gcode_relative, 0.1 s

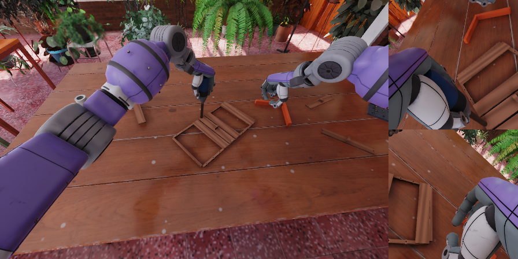R 570 -297 134, 0 0 -100, 98 21 0, 5, tips 17 33 107, 18 61 108, 7 44 74, -10 40 66. L 636 -76 137, 1 -1 -100, -52 86 -1, 26, tips 19 -25 124, 20 -68 125, 3 -65 124, -13 -64 122. Base. Head -5 50. Camera 180 -6 480, 64 -5 -77, -8 -100 0

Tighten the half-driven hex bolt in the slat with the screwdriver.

T1 G91 G1 X0.0 Y0.0 Z0.0 A0.0 B0.0 C0.0 S4.5
T2 G91 G1 X0.0 Y0.0 Z0.0 A0.0 B0.0 C0.0 S10.4
